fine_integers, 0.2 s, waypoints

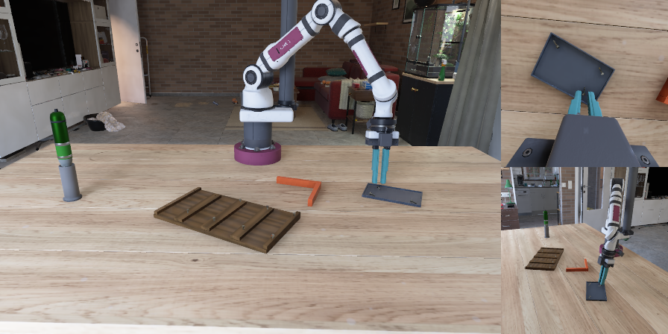R 274 351 31, 17 0 -98, -1 -100 0, 12. Camera 1231 17 410, -94 -3 -34, -3 100 0
27396,35143,3051,31286,-232,2747,1206

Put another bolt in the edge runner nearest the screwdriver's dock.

27442,35218,1630,31284,-232,2749,2206
